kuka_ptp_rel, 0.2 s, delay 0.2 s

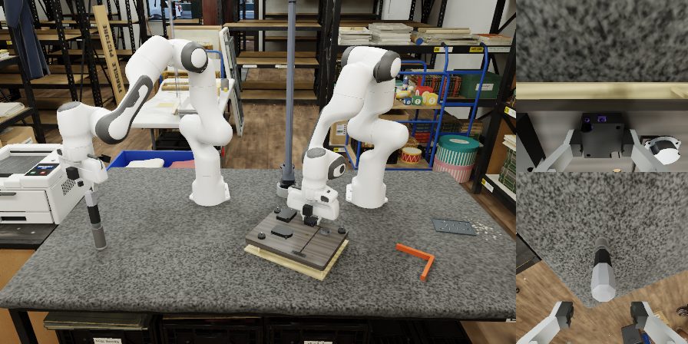R joints -33 0 -11 130 1 50 -16, 435 -718 261, 1 1 -100, 48 88 1, 61. L joints 37 10 8 156 -4 15 19, 337 76 73, 0 0 -100, 50 87 0, 37. Camera 1585 -92 879, -90 -3 -44, -3 100 0

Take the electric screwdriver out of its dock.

R: PTP_REL {A1 0.06, A2 1.60, A3 0.01, A4 0.70, A5 0.46, A6 -2.27, A7 -0.25}
R: GRIP(60.4)
L: GRIP(0.4)
